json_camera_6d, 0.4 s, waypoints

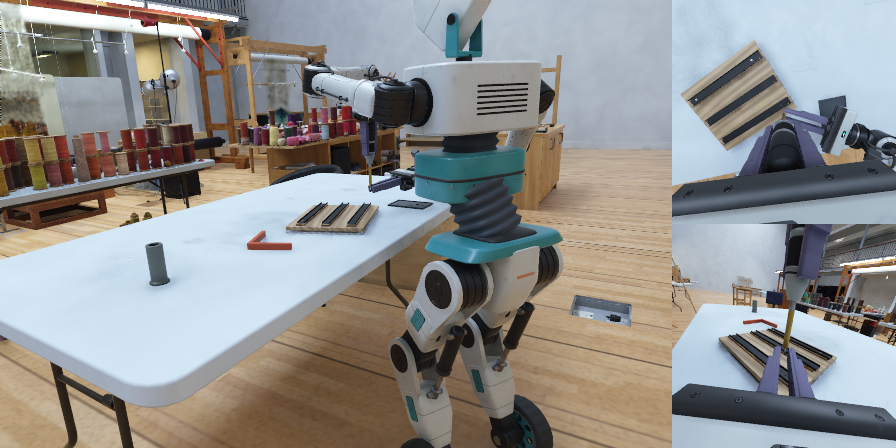R 136 -129 1642, -87 31 -39, -47 -21 86, 13. L 118 -255 1602, 5 96 26, 62 -23 75, 37. Base. Camera 409, -5 -96 -26
{"right": {"position": [0.136, -0.129, 1.642], "rotation": [-0.179, -0.928, -0.327, -0.466, -0.213, 0.859], "gripper": 0.013}, "left": {"position": [0.118, -0.255, 1.602], "rotation": [-0.784, -0.125, 0.609, 0.620, -0.234, 0.749], "gripper": 0.037}, "base": [0.000, 0.000, 0.000]}

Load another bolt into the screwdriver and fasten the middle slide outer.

{"right": {"position": [0.166, -0.135, 1.656], "rotation": [-0.177, -0.928, -0.327, -0.467, -0.214, 0.858], "gripper": 0.013}, "left": {"position": [0.119, -0.257, 1.601], "rotation": [-0.784, -0.126, 0.608, 0.619, -0.234, 0.749], "gripper": 0.010}, "base": [0.000, 0.000, 0.000]}
